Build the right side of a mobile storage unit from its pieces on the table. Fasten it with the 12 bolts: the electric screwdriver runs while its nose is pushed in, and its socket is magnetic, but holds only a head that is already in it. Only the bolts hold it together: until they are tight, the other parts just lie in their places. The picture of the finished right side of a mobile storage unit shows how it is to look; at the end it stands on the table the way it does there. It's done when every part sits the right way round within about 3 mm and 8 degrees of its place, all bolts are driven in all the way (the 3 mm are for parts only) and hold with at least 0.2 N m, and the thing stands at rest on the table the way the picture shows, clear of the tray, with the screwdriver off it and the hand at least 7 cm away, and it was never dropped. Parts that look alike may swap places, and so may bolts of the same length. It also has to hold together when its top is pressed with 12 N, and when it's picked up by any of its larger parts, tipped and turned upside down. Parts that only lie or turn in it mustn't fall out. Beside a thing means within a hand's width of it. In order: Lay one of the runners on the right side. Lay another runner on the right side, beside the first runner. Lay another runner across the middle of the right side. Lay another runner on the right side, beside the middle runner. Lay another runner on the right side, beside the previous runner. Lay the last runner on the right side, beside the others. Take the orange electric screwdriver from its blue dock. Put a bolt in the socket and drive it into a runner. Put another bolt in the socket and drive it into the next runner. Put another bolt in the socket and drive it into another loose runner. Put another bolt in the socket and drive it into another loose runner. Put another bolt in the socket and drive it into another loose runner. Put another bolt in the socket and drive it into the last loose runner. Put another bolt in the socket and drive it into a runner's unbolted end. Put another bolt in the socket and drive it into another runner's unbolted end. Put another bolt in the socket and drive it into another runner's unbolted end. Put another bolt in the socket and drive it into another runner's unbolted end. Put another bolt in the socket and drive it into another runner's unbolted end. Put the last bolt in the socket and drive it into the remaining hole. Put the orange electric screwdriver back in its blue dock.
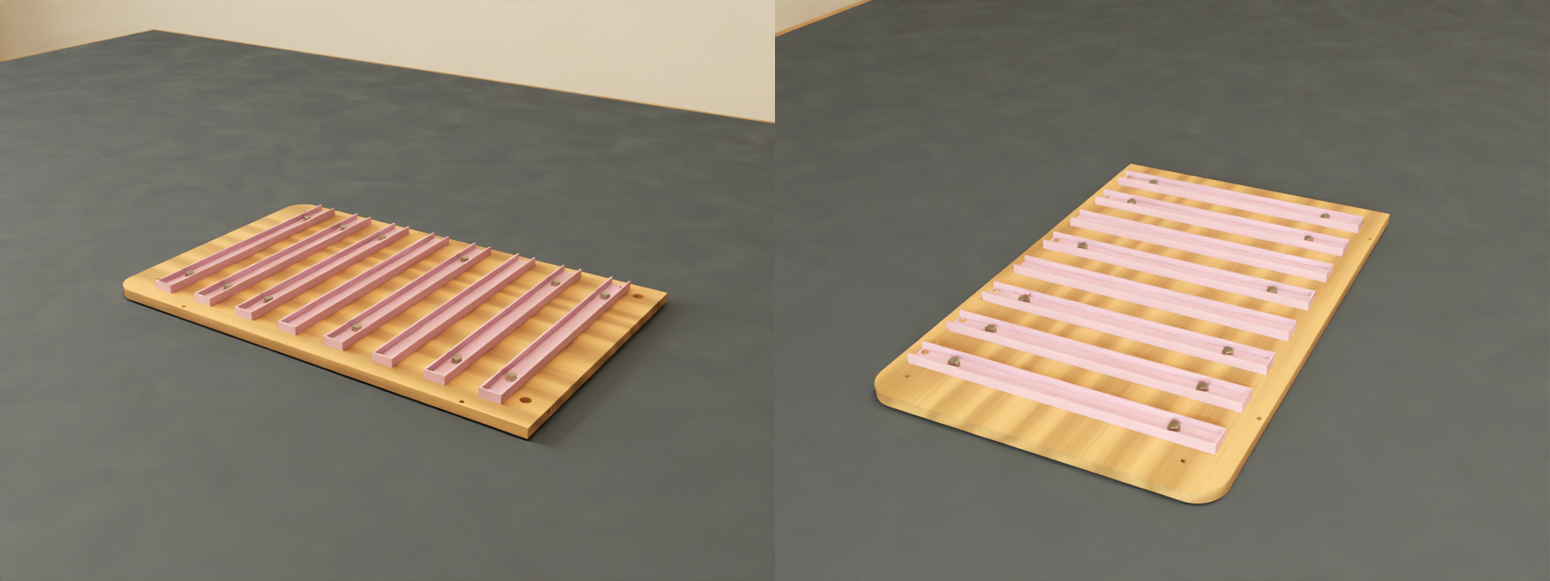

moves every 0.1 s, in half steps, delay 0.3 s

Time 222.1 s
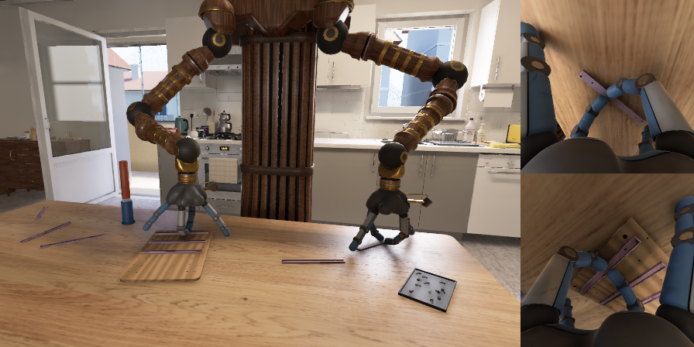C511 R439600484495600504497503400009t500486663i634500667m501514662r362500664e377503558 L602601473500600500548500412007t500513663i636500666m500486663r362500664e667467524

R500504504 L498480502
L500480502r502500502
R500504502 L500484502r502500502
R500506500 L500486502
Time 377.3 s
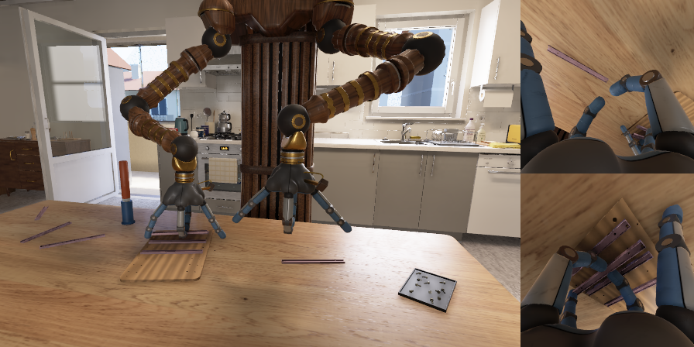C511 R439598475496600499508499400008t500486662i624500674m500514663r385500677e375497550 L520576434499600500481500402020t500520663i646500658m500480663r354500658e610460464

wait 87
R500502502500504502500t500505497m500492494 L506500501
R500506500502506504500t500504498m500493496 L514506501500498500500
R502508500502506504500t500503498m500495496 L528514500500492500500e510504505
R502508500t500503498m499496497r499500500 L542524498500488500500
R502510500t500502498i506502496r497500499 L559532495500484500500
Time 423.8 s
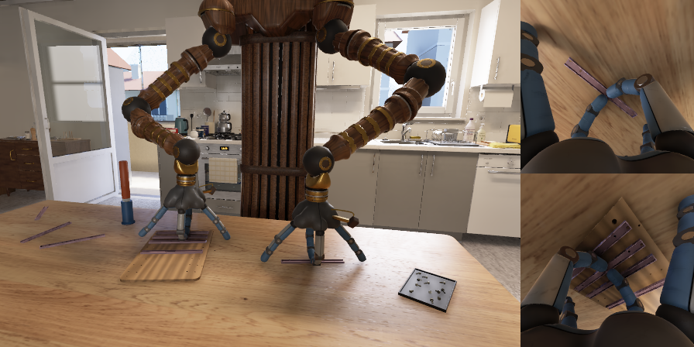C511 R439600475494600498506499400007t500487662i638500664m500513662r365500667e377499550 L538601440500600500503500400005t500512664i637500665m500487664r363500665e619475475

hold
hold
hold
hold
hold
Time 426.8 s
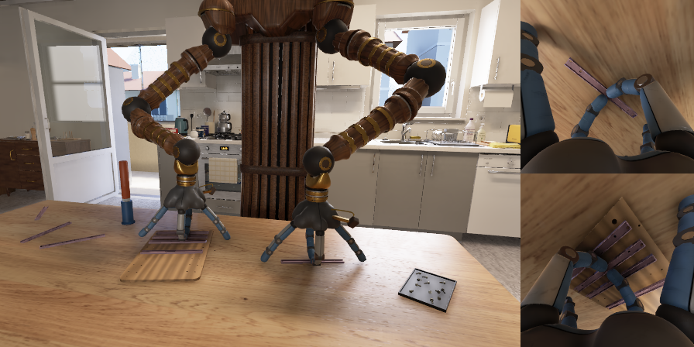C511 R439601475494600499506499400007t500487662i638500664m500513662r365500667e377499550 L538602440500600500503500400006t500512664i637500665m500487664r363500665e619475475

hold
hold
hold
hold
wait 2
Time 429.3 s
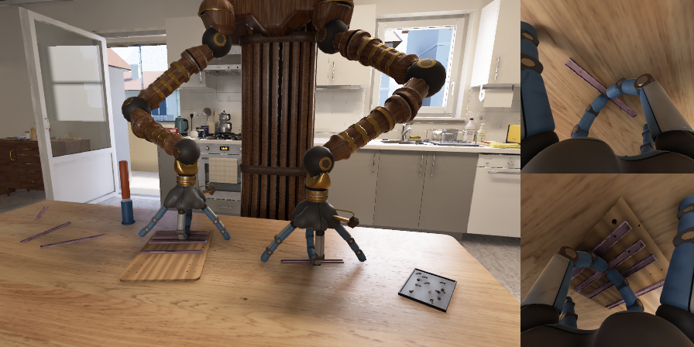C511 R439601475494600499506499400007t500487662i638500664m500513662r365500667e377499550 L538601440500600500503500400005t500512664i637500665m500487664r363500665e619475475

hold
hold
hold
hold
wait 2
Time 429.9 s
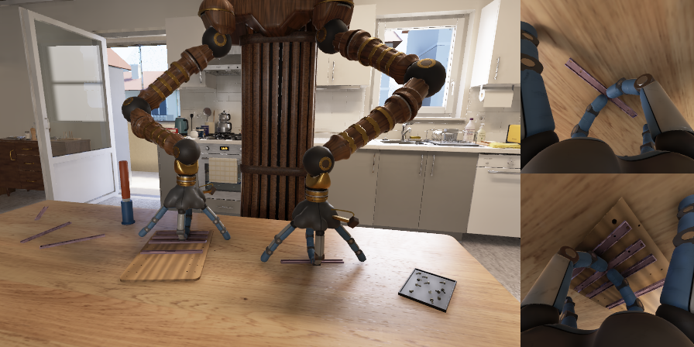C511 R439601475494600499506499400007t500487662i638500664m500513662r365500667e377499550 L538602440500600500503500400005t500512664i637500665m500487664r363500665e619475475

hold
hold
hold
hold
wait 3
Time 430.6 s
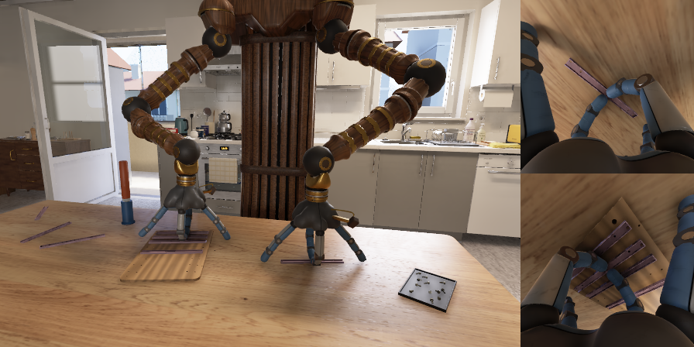C511 R439600475494600499506499400007t500487662i638500664m500513662r365500667e377499550 L538601440500600500503500400006t500512664i637500665m500487664r363500665e619475475

hold
hold
hold
hold
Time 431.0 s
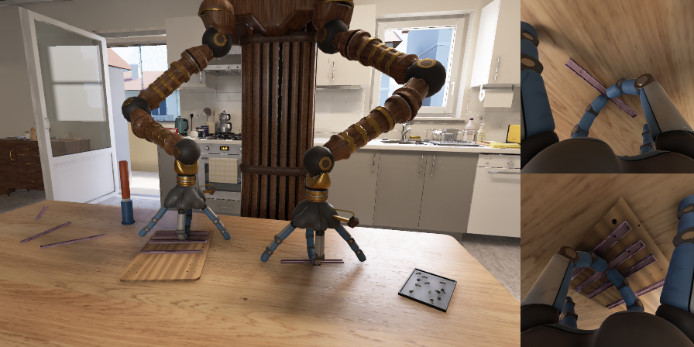C511 R439601475494600499506499400007t500487662i638500664m500513662r365500667e377499550 L538601440500600500503500400006t500512664i637500665m500487664r363500665e619475475

hold
hold
hold
hold
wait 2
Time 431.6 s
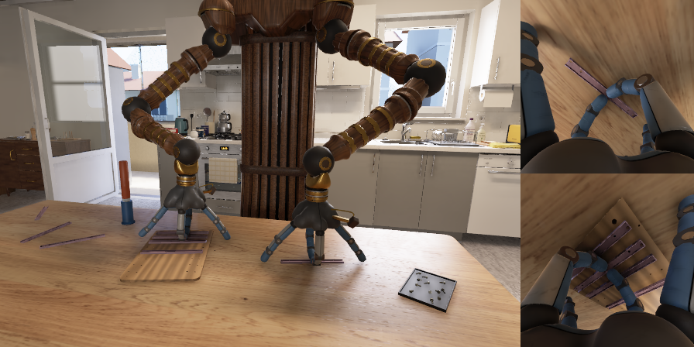C511 R439601475494600499506499400007t500487662i638500664m500513662r365500667e377499550 L538601440500600500503500400006t500512664i637500665m500487664r363500665e619475475

hold
hold
hold
hold
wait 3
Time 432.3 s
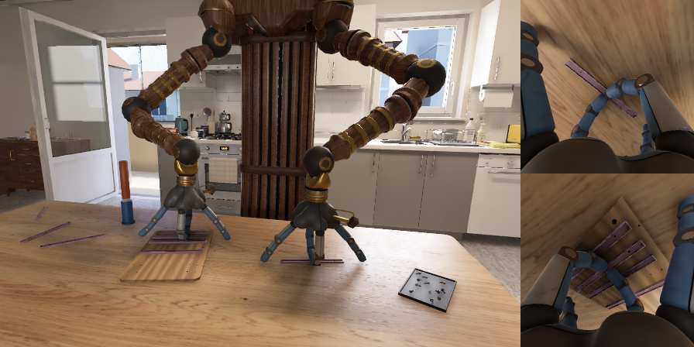C511 R439600475494600499506499400007t500487662i638500664m500513662r365500667e377499550 L538601440500600500503500400006t500512664i637500665m500487664r363500665e619475475

hold
hold
hold
hold
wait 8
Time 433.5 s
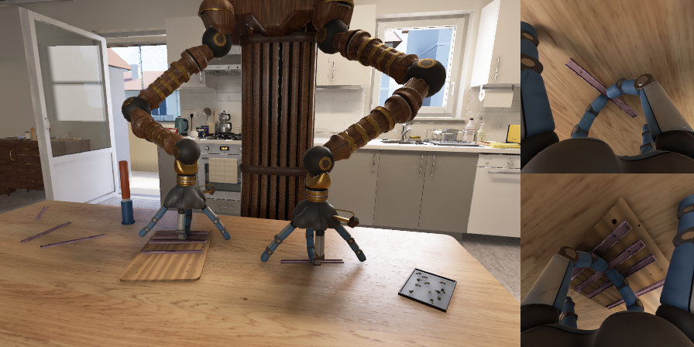C511 R439600475494600498506499400007t500487662i638500664m500513662r365500667e377499550 L538601440500600500503500400006t500512664i637500665m500487664r363500665e619475475

hold
hold
hold
hold
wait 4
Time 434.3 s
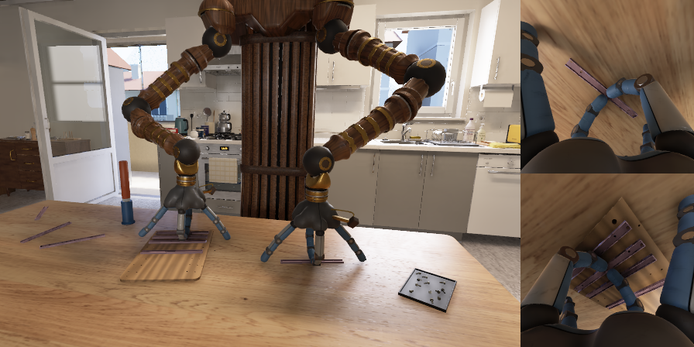C511 R439600475494600499506499400007t500487662i638500664m500513662r365500667e377499550 L538601440500600500503500400006t500512664i637500665m500487664r363500665e619475475

hold
hold
Li499500500
hold
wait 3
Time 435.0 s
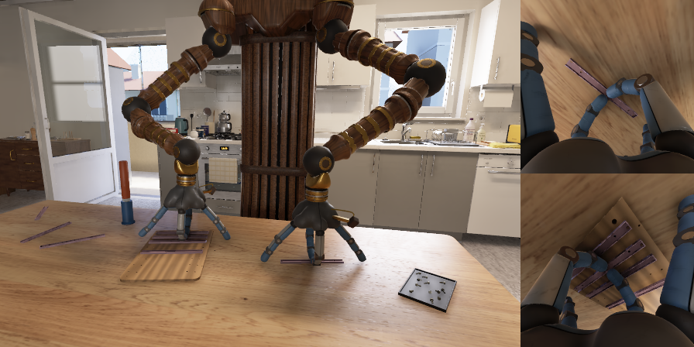C511 R439600475494600498506499400007t500487662i638500664m500513662r365500667e377499550 L538601440500600500503500400005t500512664i636500665m500487664r363500665e619475475

hold
hold
hold
hold
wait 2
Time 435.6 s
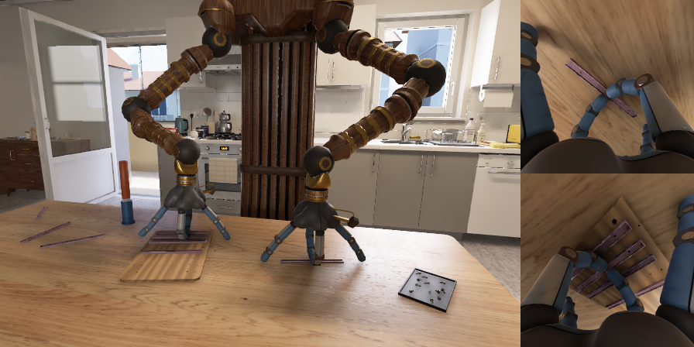C511 R439600475494600499506499400007t500487662i638500664m500513662r365500667e377499550 L538601440500600500503500400006t500512664i636500665m500487664r363500665e619474475

hold
hold
hold
hold
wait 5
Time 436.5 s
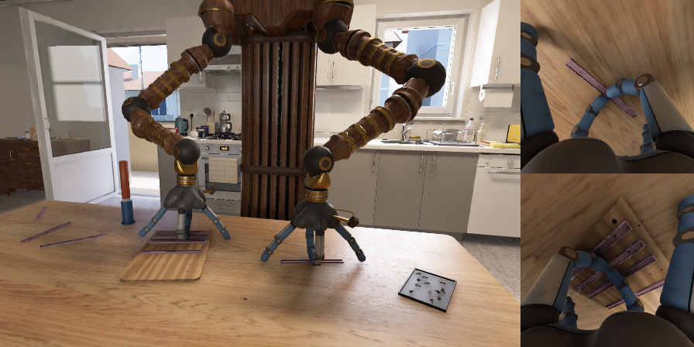C511 R439600475494600498506499400007t500487662i638500664m500513662r365500667e377499550 L538601440500600500503500400006t500512664i636500665m500487664r363500665e619475475

hold
hold
hold
hold
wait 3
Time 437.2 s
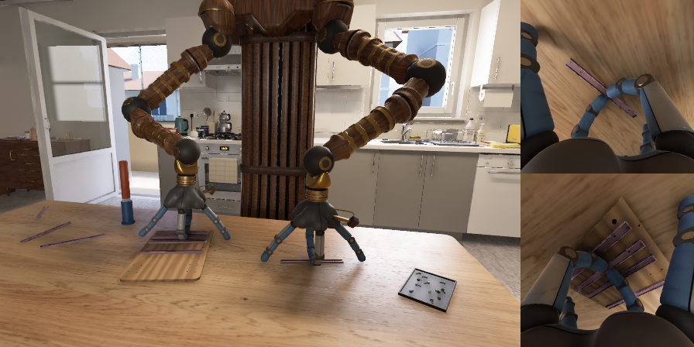C511 R439600475494600499506499400007t500487662i638500664m500513662r365500667e377499550 L538601440500600500503500400005t500512664i636500665m500487664r363500665e619475475

hold
hold
hold
hold
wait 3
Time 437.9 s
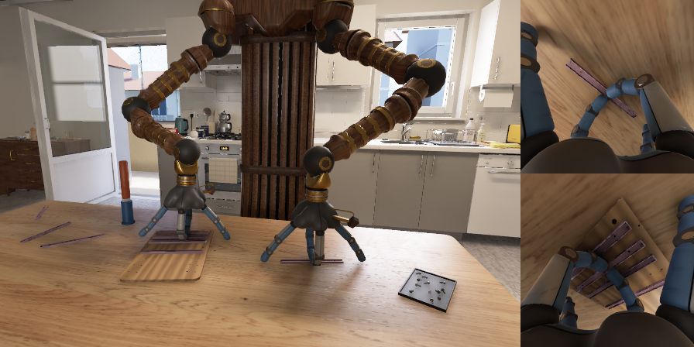C511 R439600475494600499506499400007t500487662i638500664m500513662r365500667e377499550 L538601440500600500503500400006t500512664i636500665m500487664r363500665e619474475

hold
hold
hold
hold
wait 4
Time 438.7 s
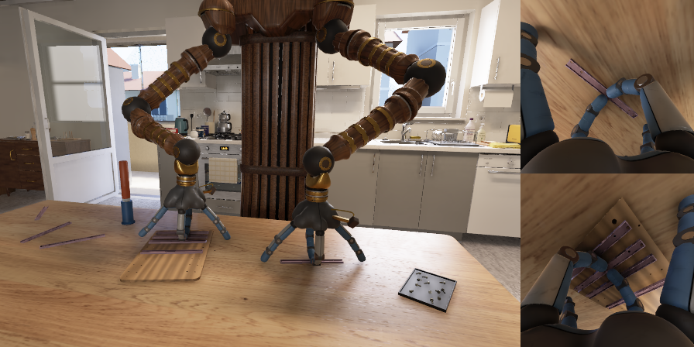C511 R439600475494600499506499400007t500487662i638500664m500513662r365500667e377499550 L538601440500600500503500400006t500512664i636500665m500487664r363500665e619475475

hold
hold
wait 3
Ri499500501r495500496 Lm500505497
Rm500499500r498500499 L500500502i499500501r502500502
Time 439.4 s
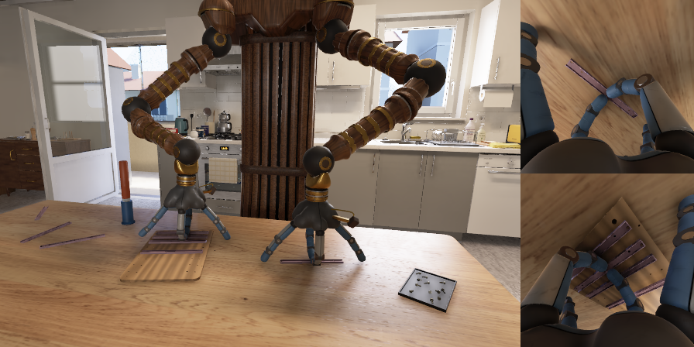C511 R439600475494600499506499400007t500487662i638500664m500513662r365500667e377499550 L538601440500600500503500400005t500512664i636500665m500487664r363500665e619475475

Rt500499500i499500500m500501500r499500500 L500498502i498500502r503500502
Ri499500500m500502500 L500490500i497500503r504500503
Rt500497500i499500500m500503500r501500501 L500480500i497500503
R500494502t500496500m500504500 L496468502500498500500t500497497i497500502m500505496
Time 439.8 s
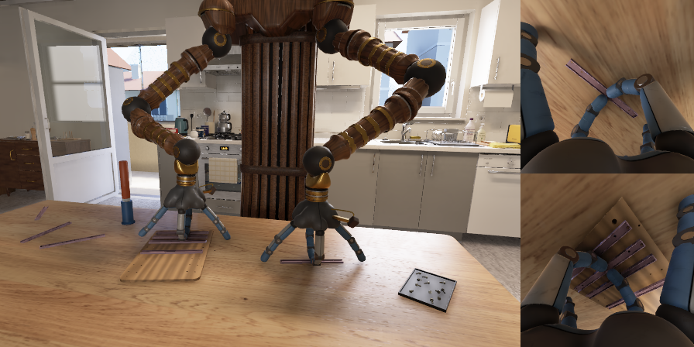C511 R439600475493600499506499400007t500487662i638500664m500513662r364500666e377499550 L538601440500600500503500400005t500512664i636500665m500487664r364500665e619474475

R500484502i498500502 L492460503500492500500r501500501
R492470495500498502500i500500501r499500499 L480470504500482500500t500499499i499500500m500502499r501500501
R500504502500500500500t500499501i504500497m500501501r494500495 L502508502500504500500
R505520507i506500495r492500493
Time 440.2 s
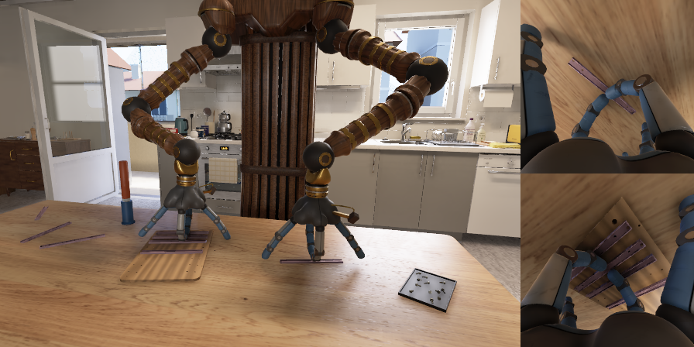C511 R439600475493600499506499400013t500484662i638500664m500516662r365500667e377498550 L538596440500600500505500400000t500509662i632500668m500491661r367500668e621472474

Ri506500495r492500493
Ri505500496r494500495
Li500500501
Rr498500498
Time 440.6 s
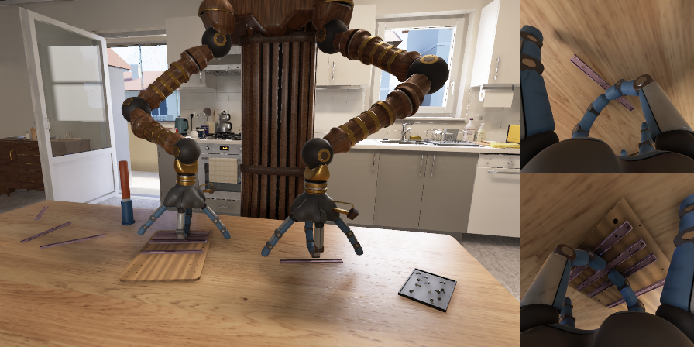C511 R439600475493600499506499400016t500482663i642500660m500518663r358500661e377499550 L537596440500600500504500400000t500509661i632500668m500492661r368500669e621472475

Ri501500499 Li499500501
Rr499500499 Li501500499
Li503500498
Li501500499
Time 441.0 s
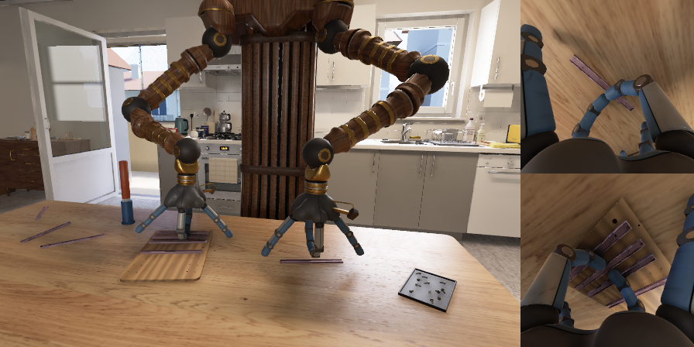C511 R439600475493600499506499400016t500482663i645500658m500518663r355500658e377499550 L538596440500600500504500400000t500509661i633500668m500492661r368500669e621472475

Li500500499
Li501500499
Li499500501
Li498500501
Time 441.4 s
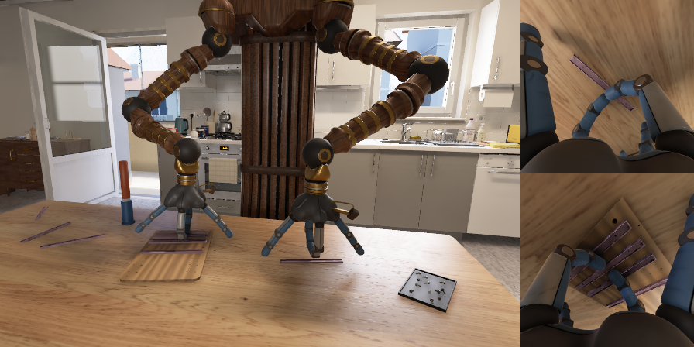C511 R439600475493600499506499400016t500482663i646500657m500518663r354500657e377499550 L538596440500600500504500400000t500509661i633500668m500492661r368500669e621472475

Li497500502
Li499500500
hold
hold
hold
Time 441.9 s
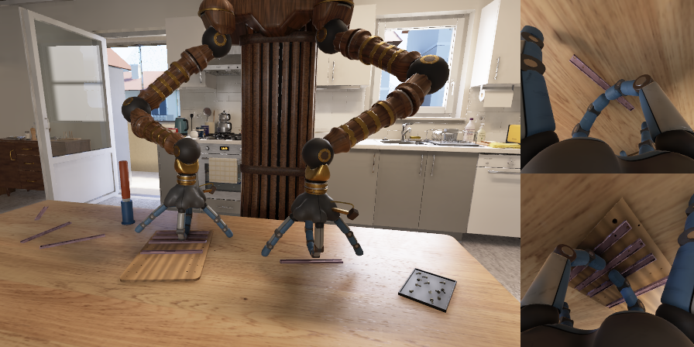C511 R439600475493600499506499400016t500482663i646500657m500518663r354500657e377499550 L538596440500600500504500400000t500509661i632500668m500492661r368500669e621472475

hold
Li500500501
hold
Li499500501
Li501500499
Li502500498
Li501500499
Li499500501
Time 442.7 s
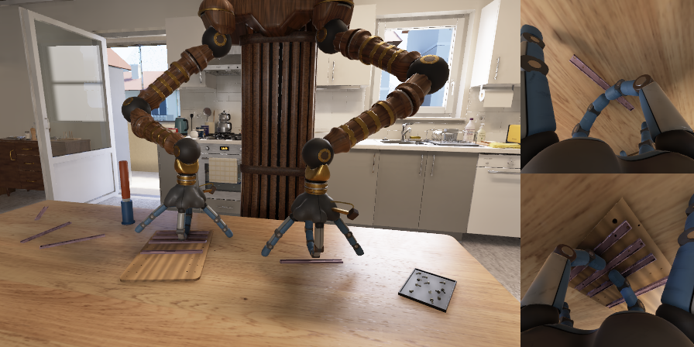C511 R439600475493600499506499400016t500482663i646500657m500518663r354500657e377499550 L538596440500600500504500400000t500509661i632500669m500492661r368500669e621472475

Li498500501
hold
hold
hold
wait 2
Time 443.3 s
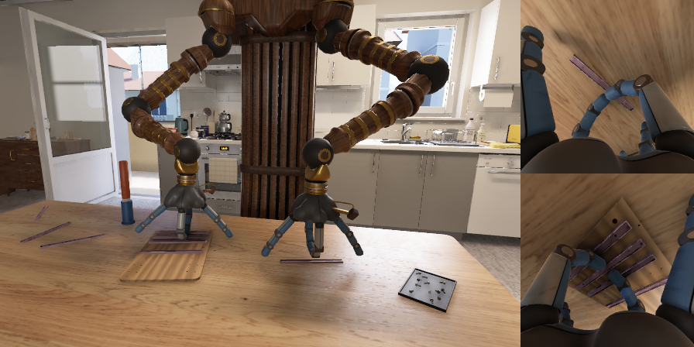C511 R439600475493600499506499400016t500482663i646500657m500518663r354500657e377499550 L538596440500600500504500400000t500509661i631500668m500492661r368500669e621472475

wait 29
Lt500501500i502500499m500499500r499500499
Lt500504501i508500495m500495501r493500495
Lt500508501i512500491m500491501r487500490
Lt500508501i512500491m500491502r487500490
hold
hold
hold
hold
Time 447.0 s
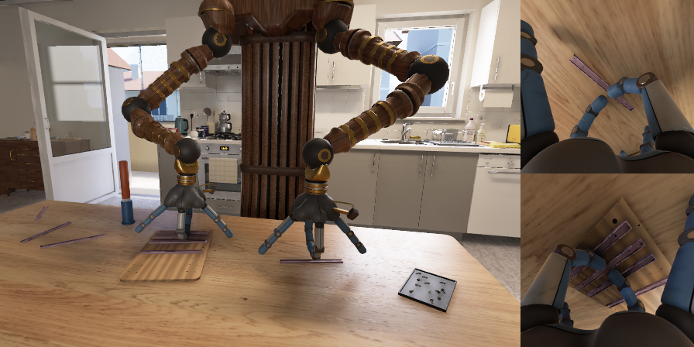C511 R439600475493600499506499400016t500482663i646500657m500518663r354500657e377499550 L538596440500600500504500400013t500517663i643500660m500484662r356500659e621472475

R500494502 L502494502
R500484502 L502486502
R494472497 L504474498
R487462491500498500500 L507462493m500499500
R466466477500494498500 L518468481t500501500m500498500
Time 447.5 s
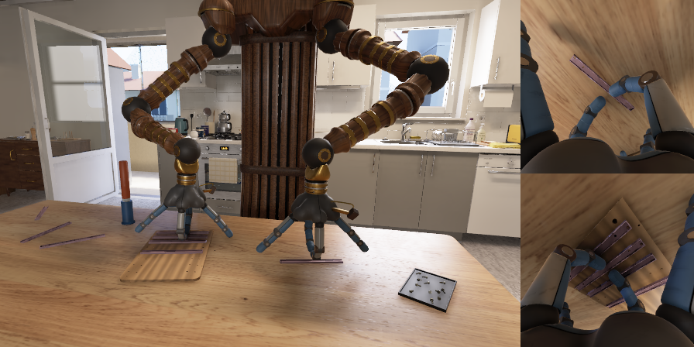C511 R439599475493600499506499400016t500482663i646500657m500518663r354500657e377498550 L538596440500600500504500400016t500518663i646500658m500482663r354500657e621471475

R441482459500490498500m500501500e480466480 L531488467500502498500m500499500
R424492447502488498500t500499500 L531500467t500502500m500499500
R421494443502486498500 L522502476500502500500m500499500
R422494447500486498500 L511500487
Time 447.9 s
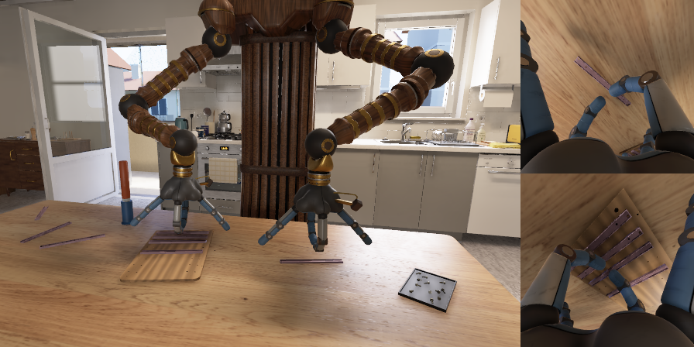C511 R432592469494600498510499401016t500482663i646500657m500518663r354500657e373493548 L542590436500600500504500400018t500519663i646500658m500481663r354500657e624467474

R422496453498488498500 L504498496
R421496461500488498500
R421496467500488500500e491474483
R422498479498488500500
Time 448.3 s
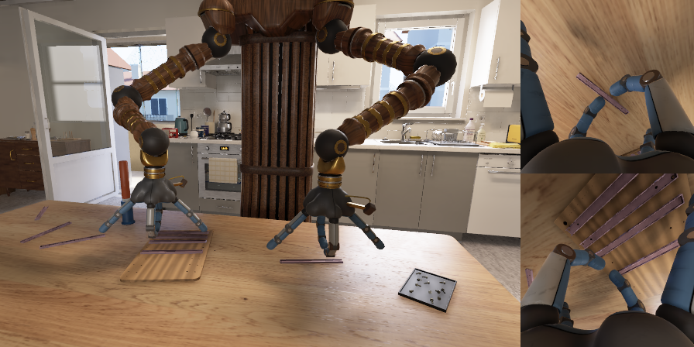C511 R414591457496600499521500402018t500481663i646500657m500518663r354500657e370487544 L545590432500600500503500400020t500520663i646500658m500480663r354500657e625467474

R422498491500486500500
R423498505500486498500
R424496517500488498500m500501500e480484520
R425496530498488500500t500499500
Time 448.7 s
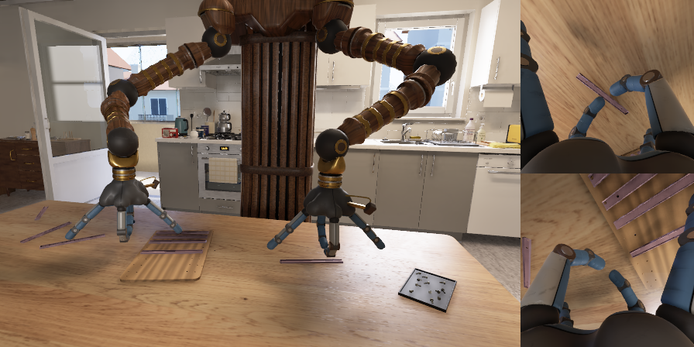C511 R399591452496600499529500404018t500481663i646500657m500518663r354500657e367482544 L545590432500600500503500400020t500520663i646500658m500480663r354500657e625467474

R426496540498488500500
R431496552500488498500e474486544
R430494560502486498500
R428496564502486498500
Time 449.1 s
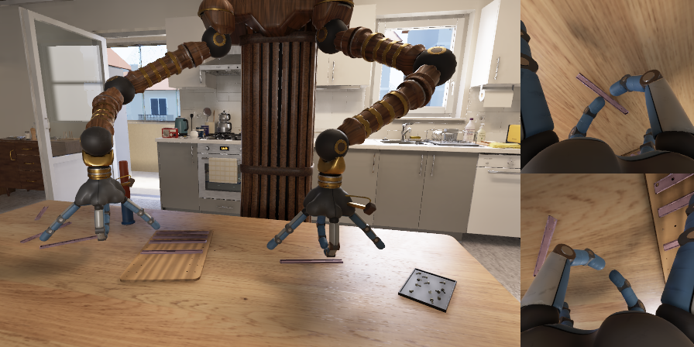C511 R380591457498600499540500408019t500481663i646500657m500519663r354500657e361479552 L545590432500600500503500400020t500520663i646500658m500480663r354500657e625467474

R428500566500488498500e477488554
R434500561500490498500
R443496549500490500500
R461496537500494500500
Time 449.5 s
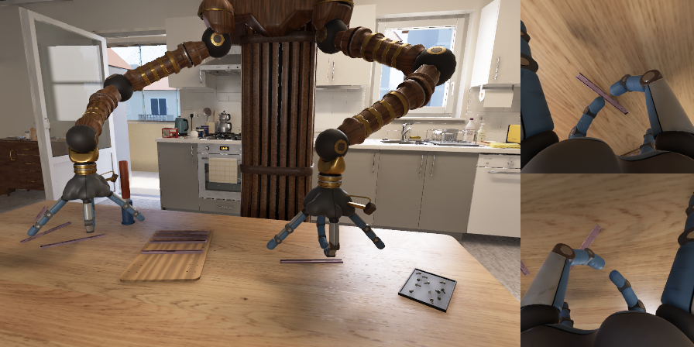C511 R363591471500600499550500413019t500480663i646500657m500519663r354500657e355475565 L545590432500600500503500400020t500520663i646500658m500480663r354500657e625467474

R474496524502496500500
R487496513
hold
R502498500500500500500
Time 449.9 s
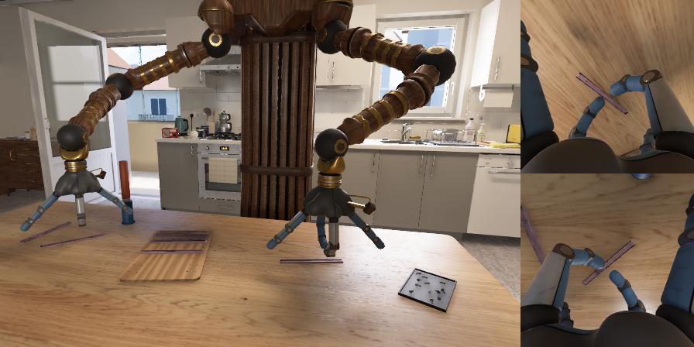C511 R354591479500600499554499416020t500480663i646500657m500519663r354500657e352474573 L545590432500600500503500400020t500520663i646500658m500480663r354500657e625467474

R502498500
hold
hold
hold
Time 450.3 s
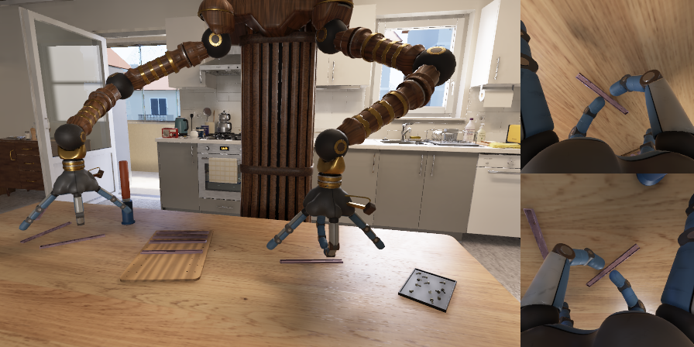C511 R353590479500600500555500416020t500480663i646500657m500519663r354500657e352473573 L545590432500600500503500400020t500520663i646500658m500480663r354500657e625467474

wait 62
L502500502
R502502496 L497504508
R501510490 L491510513
R500520476 L482520523
R499528466e518514449 L475530532
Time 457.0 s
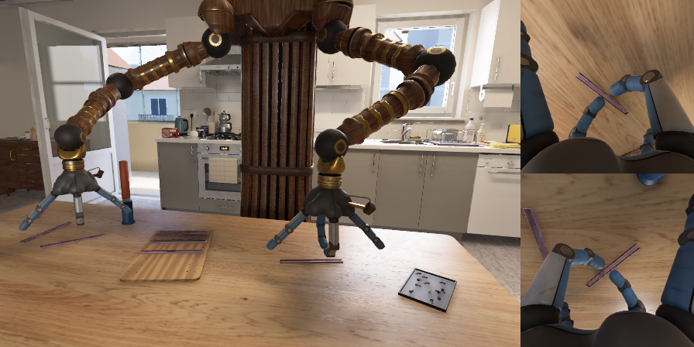C511 R353591478500600500555500416020t500480663i646500657m500519663r354500657e352474573 L544591433500600500503500400020t500520663i646500658m500480663r354500657e625467474

R501536464 L473536534
R500536472 L477538528
R501528484 L488530519
R500514496 L499518508e486508497
